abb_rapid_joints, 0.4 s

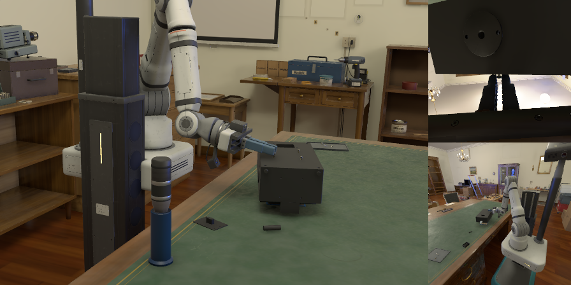R joints 132 30 130 131 66 15, -197 -513 141, 4 -98 -18, 100 4 0, 6. Torso joints 380. Base. Camera -1402 -920 461, 88 41 -24, 43 -90 3
MoveAbsJ [132.3,30.5,129.8,130.6,66.2,15.3], vmax, fine, tool0;
g_MoveTo 6.1;
Set_torso [380.0];
Set_base [0.0,0.0,0.0];

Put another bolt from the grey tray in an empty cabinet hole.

MoveAbsJ [132.1,30.8,129.5,130.9,66.2,15.1], vmax, fine, tool0;
g_MoveTo 0.3;
